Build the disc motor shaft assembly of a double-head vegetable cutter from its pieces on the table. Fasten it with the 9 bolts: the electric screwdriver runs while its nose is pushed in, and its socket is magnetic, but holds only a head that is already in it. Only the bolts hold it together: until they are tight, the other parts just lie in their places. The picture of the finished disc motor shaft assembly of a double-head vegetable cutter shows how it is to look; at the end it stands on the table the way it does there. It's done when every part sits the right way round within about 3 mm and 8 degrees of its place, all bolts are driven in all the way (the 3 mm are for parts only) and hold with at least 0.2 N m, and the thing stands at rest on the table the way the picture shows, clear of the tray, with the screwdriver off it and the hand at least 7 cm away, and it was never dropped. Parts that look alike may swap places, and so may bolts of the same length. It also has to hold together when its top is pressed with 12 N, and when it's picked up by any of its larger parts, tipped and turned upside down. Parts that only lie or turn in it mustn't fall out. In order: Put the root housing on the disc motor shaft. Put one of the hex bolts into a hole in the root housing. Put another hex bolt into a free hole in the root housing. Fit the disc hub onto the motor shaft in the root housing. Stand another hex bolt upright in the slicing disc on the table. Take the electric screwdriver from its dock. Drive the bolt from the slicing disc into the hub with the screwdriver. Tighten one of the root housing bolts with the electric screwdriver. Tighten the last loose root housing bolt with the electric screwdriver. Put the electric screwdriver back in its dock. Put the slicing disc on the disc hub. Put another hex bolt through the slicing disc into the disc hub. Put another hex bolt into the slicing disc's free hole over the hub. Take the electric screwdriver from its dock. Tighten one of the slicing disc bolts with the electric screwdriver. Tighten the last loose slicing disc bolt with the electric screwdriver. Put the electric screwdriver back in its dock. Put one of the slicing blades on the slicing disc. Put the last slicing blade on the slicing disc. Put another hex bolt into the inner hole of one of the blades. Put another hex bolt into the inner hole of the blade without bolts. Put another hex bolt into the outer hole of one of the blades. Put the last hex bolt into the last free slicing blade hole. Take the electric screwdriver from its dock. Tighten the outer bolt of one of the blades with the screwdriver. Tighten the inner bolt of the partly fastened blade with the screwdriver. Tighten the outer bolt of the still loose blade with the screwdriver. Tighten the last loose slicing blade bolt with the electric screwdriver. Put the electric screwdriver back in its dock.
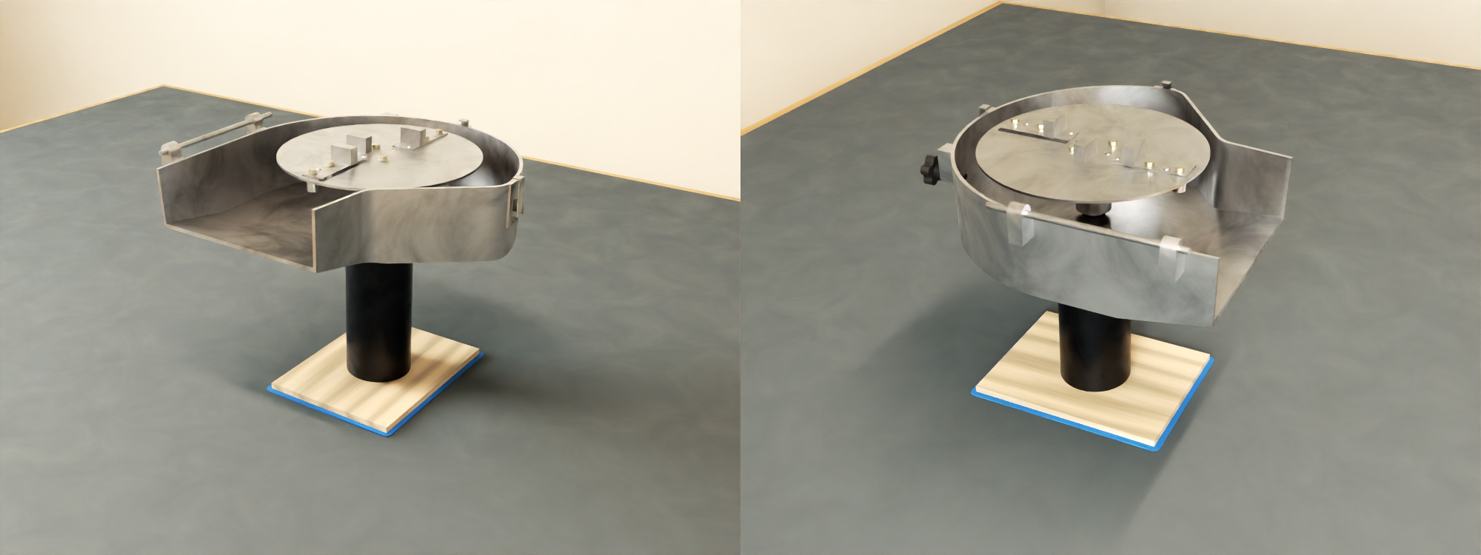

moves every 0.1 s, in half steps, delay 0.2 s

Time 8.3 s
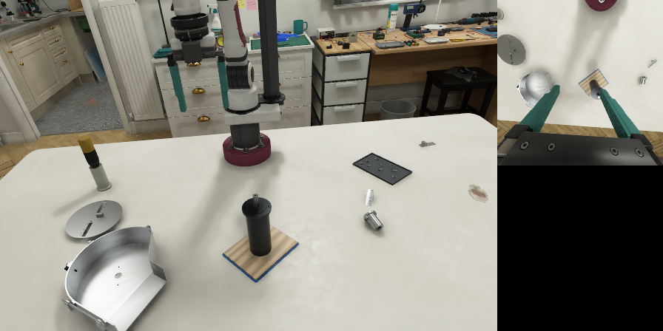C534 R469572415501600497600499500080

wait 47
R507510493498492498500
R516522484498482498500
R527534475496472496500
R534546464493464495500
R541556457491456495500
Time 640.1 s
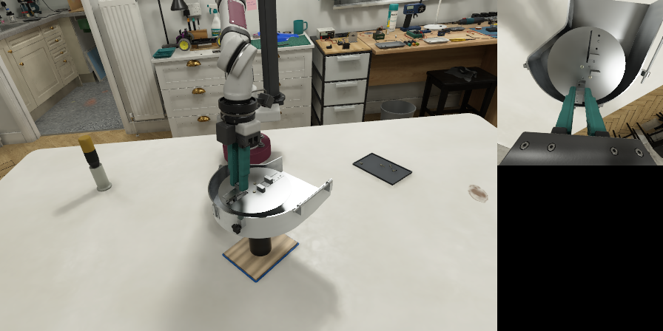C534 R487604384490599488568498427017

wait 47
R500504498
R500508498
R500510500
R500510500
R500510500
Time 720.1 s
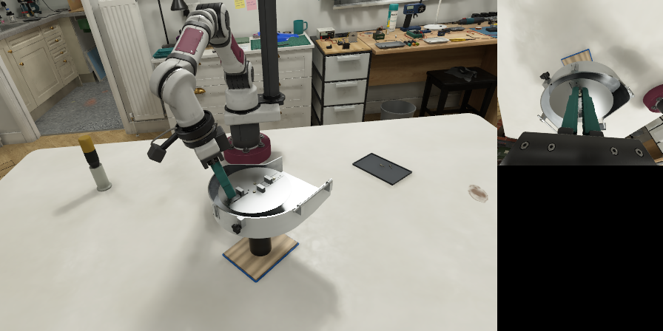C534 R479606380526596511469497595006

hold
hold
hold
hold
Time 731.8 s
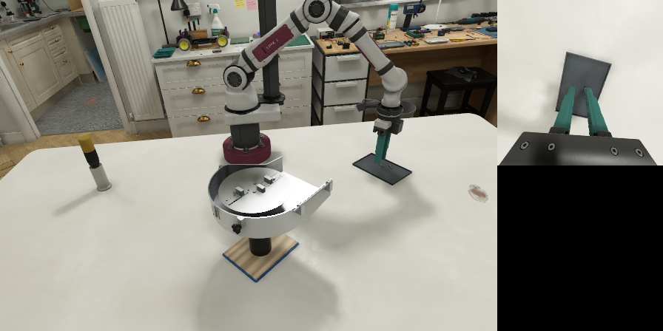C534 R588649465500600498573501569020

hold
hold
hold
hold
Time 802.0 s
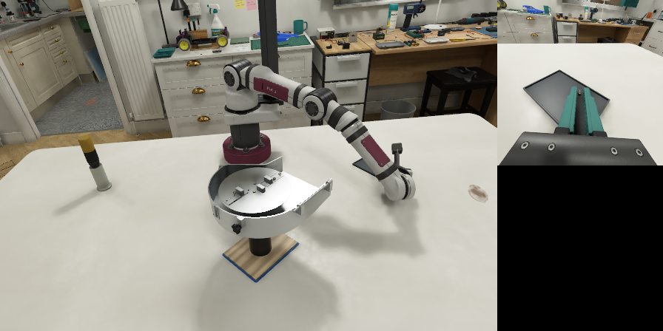C534 R598651462530540587594500467012

hold
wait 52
R500500500
R491490495498500502500
R481478488499500506500
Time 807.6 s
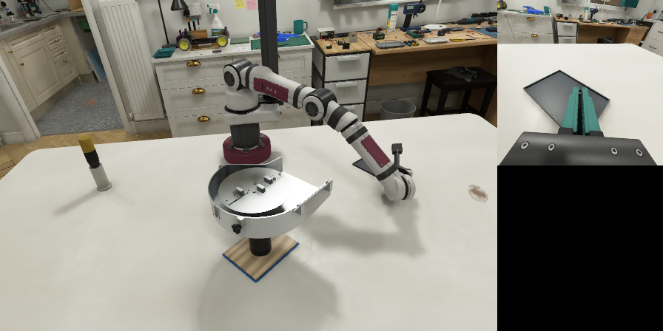C534 R598651462530539587594500467006

R463466474497502510500
R445460460494502517500
R434456449490500519500
R431454442488500519500
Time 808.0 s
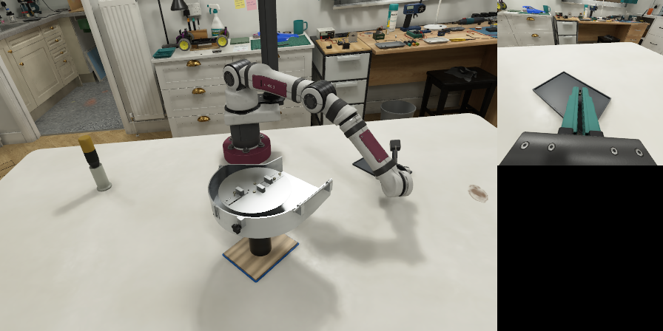C534 R593646459530542586594503466006

R428450438484502520500
R427446440482502518500
R425444444480502518500
R426442448480504518500
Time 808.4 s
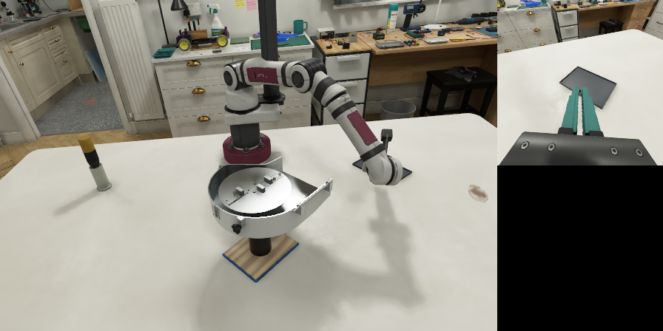C534 R579637447526554580592513462006

R426442450478506519500
R426442452478506519500
R424440454476506521500
R422440455474508521500
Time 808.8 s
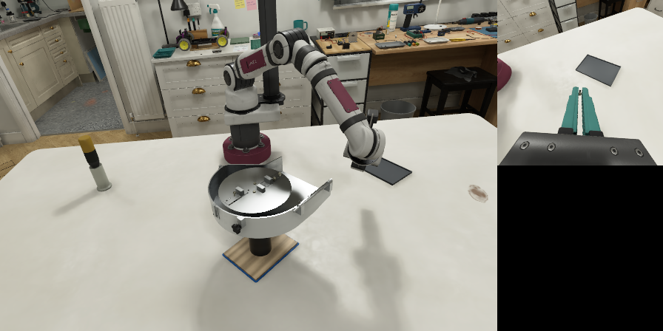C534 R563625435522569569588517455006

R418444453472510521500
R414448452472512521500
R412452452472512519500
R410456452470512520500
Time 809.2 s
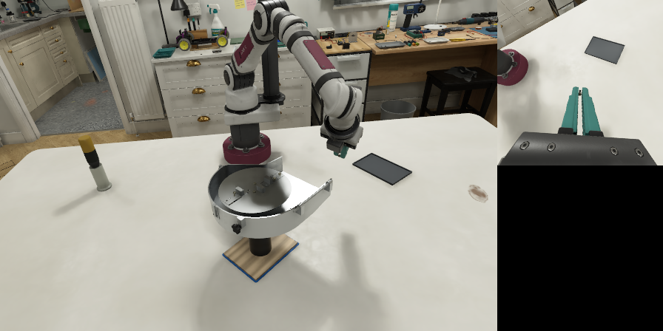C534 R546612425516584552581519445006

R408460450468514522500
R405464445468514522500
R403470443470514522500
R403474443470514522500
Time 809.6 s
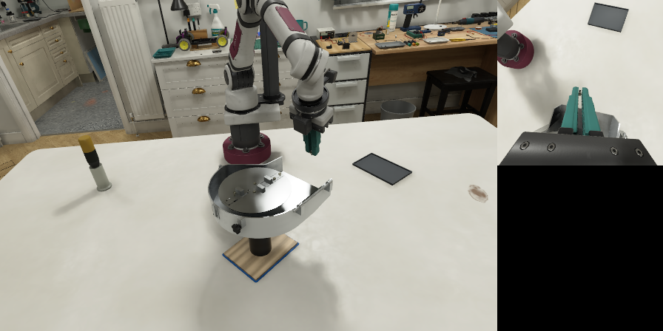C534 R527603414508595531572516433006

R406478438470512522500
R410482434470512520500
R409488430472512517500
R409494430474510517500
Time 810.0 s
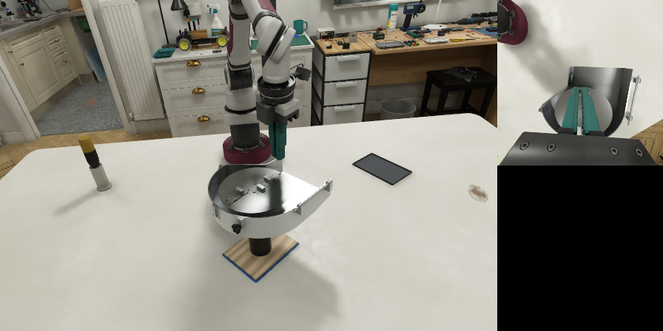C534 R506598402496599510563510423006

R420504433478506515500
R434514437481504512500
R458522454487504508500
R479524474493502505500
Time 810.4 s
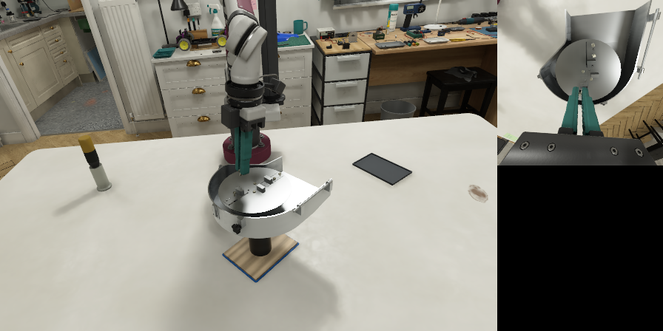C534 R487598387485599493556502417006

R493518489
hold
R500500500498500500500
hold
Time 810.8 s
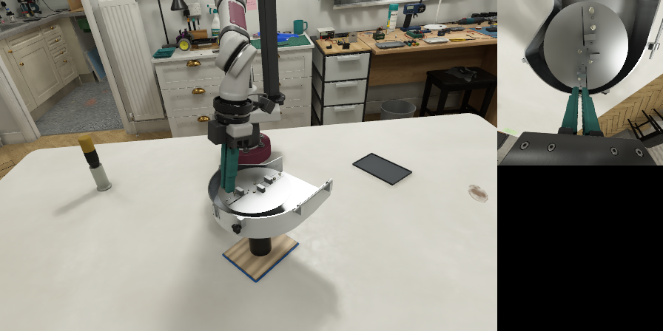C534 R481602380481597487555500416006

hold
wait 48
R500504500
R500510498
R500512498
